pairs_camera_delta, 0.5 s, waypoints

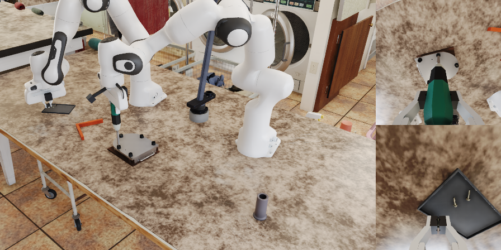R -731 -105 1914, -1 86 50, 80 -29 53, 3. L -293 -68 1477, -1 86 50, -52 -43 73, 33. Camera 924, 2 -86 -51

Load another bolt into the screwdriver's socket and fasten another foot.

R: position x=+0 y=+0 z=+0 grip=+3 | L: position x=+1 y=+5 z=+0 rotation rx=+0.1 ry=+0.1 rz=+0.0 grip=-33
